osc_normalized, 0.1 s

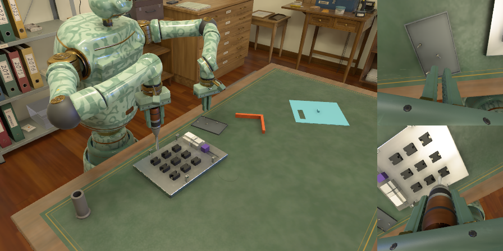R 433 -195 202, 1 0 -100, -57 -82 0, 38. L 486 138 95, 0 -1 -100, -57 -82 0, 9. Base. Camera 930 -903 775, -38 73 -57, 89 45 -1

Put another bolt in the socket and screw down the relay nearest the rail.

[0.000, 0.000, 0.000, 0.000, 0.000, 0.000, 0.50, -0.004, -0.005, -0.026, 0.002, 0.000, 0.228, 0.83, 0.000, 0.000, 0.000]
